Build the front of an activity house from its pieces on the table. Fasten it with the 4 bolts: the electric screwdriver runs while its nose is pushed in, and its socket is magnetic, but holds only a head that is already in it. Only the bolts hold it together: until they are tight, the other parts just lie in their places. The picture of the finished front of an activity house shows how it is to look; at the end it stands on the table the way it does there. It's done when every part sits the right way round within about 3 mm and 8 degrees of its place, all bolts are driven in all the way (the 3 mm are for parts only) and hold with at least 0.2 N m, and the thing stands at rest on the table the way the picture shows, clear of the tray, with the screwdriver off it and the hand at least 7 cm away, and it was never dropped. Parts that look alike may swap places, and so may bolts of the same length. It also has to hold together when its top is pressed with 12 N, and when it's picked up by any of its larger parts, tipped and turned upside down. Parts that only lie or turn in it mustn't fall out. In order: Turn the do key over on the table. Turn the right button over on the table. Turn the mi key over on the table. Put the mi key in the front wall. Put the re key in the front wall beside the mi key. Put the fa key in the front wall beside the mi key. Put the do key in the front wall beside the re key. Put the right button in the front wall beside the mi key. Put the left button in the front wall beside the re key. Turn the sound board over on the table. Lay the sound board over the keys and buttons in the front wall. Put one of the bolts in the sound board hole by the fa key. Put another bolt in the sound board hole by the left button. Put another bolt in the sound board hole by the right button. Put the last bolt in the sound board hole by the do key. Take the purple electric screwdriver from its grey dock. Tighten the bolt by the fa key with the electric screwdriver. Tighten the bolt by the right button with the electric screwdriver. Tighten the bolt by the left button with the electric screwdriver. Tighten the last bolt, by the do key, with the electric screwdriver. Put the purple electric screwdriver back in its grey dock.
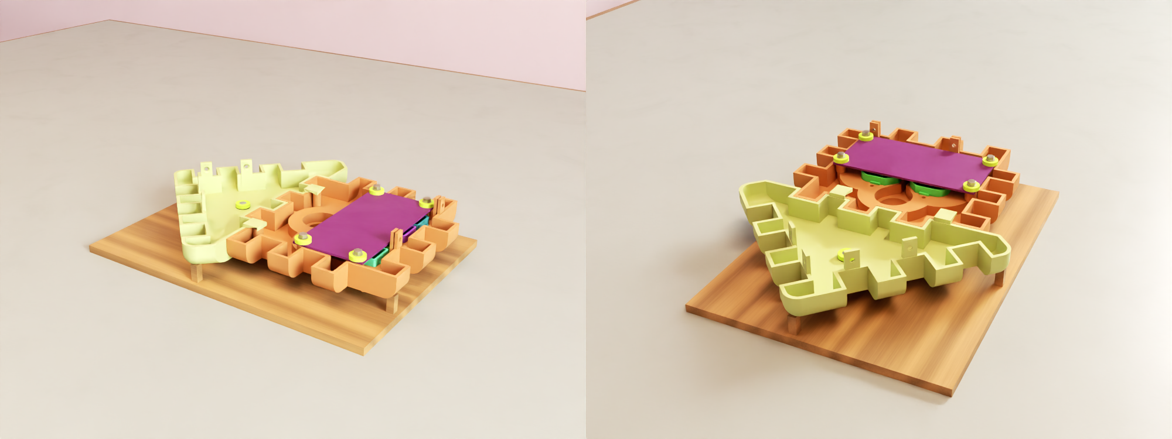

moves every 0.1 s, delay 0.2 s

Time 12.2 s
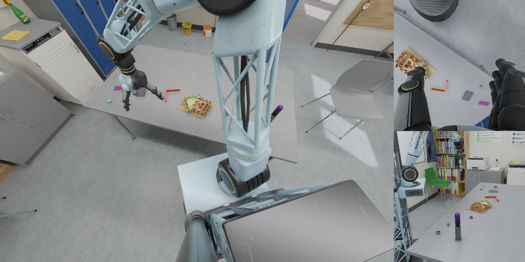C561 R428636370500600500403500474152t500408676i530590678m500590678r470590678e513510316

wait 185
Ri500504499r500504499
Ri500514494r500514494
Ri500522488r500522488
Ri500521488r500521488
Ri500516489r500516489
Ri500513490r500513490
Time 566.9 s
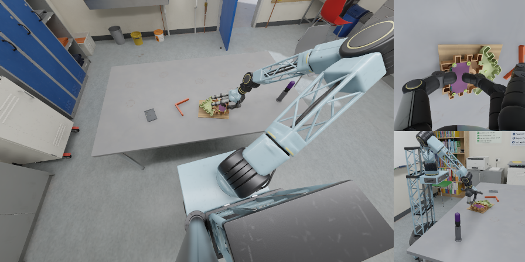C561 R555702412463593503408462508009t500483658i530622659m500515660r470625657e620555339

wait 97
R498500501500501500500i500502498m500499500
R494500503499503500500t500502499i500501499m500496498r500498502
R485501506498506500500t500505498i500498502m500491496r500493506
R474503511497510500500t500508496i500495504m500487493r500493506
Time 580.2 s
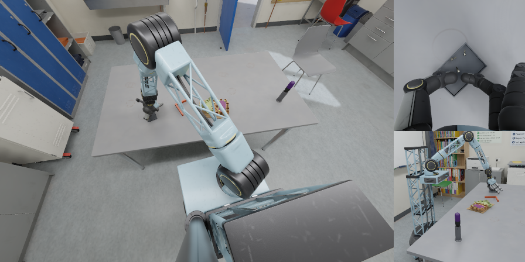C561 R407717405474595515539496592006t500484658i530622659m500513660r470625657e468554349

hold
hold
hold
hold
hold
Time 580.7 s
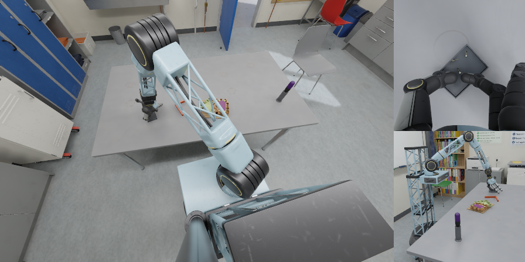C561 R406717405474595516539496592006t500484658i530622659m500513660r470625657e468554349

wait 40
R499502501500498500500
R498505503500496500500
R498506503500496500500
R499504502
R499501501
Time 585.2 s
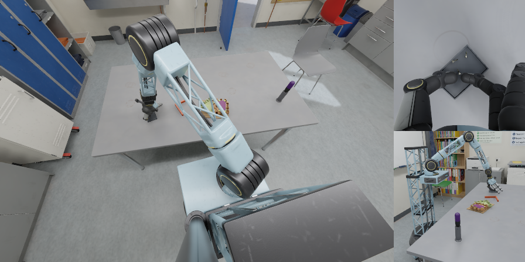C561 R406719406473595515536496593006t500484658i530622659m500513660r470625657e468556351

hold
R500500500
hold
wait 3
R500500500
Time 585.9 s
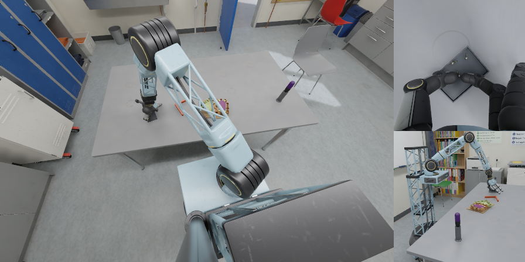C561 R406720406473595514535496594006t500484658i530622659m500513660r470625657e468557351

R500501500
R501502500
R501502500
R501502500
R500500500
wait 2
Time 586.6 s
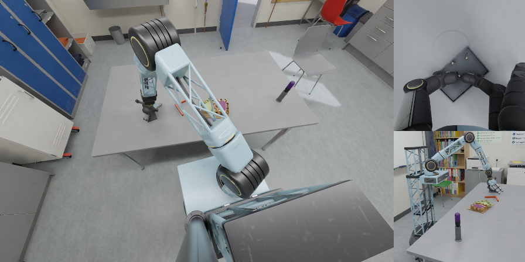C561 R406720406473595514535496594005t500484658i530622659m500513660r470625657e468557352

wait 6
Rt500499501
hold
hold
hold
hold
hold
Rt500501501i500502498m500499501
R501500500t500505500m500496500
Rm500495500
Rt500505500i500503497m500495500
Rt500499500m500499500
Rt500501499i500502498m500496498r500498501
Rt500502499i500499501r500495504
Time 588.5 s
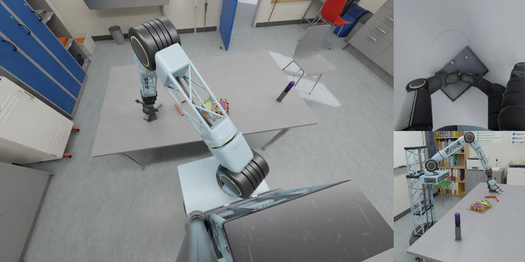C561 R406720406473595514535496594000t500489658i530621660m500509661r470625657e469557352

Rt500502499i500497502r500494505
Ri500497503r500492506
Ri500497502r500492506
Ri500495504r500492506
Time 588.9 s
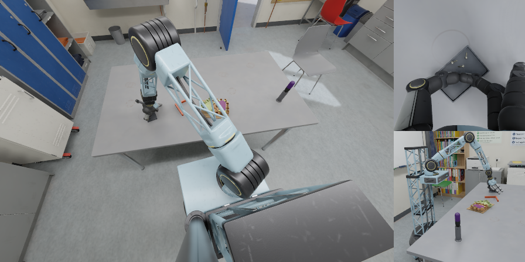C561 R406720406473595514535496594000t500489657i530618663m500508660r470620661e469557352

R499499499r500492506
R499498500i500495503
R499496500i500499501r500493505
R499495500i500499500
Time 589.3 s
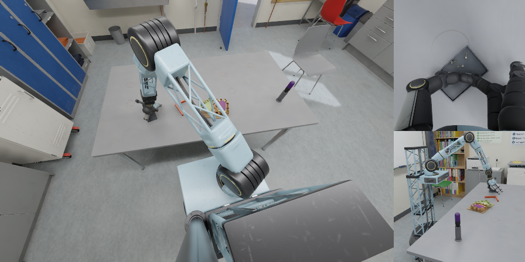C561 R406720406473595515535495594000t500489657i530614666m500508660r470615665e468556351

R500495500i500498501
R500495500i500499500r500497502
Ri500497502r500498501
hold
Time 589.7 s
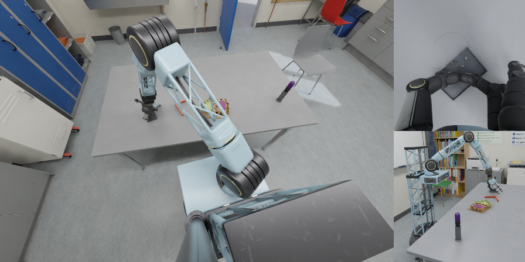C561 R405718407473595515535496594000t500489657i530611668m500508660r470610669e469555350

R501500500i500497502
hold
hold
hold
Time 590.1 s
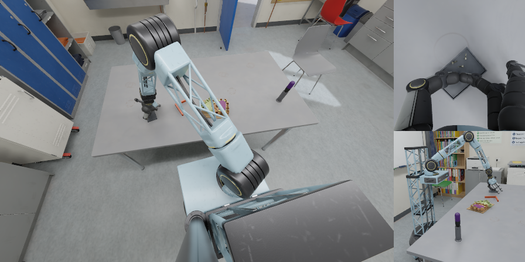C561 R406717406473595514535496594000t500489657i530608669m500508660r470608670e469555350

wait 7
R500499500
R501497500t500500499i500504497m500499499r500504498
R503494499t500498500i500511492m500502500r500511492
R506490498t500496500i500515488m500505500r500515489
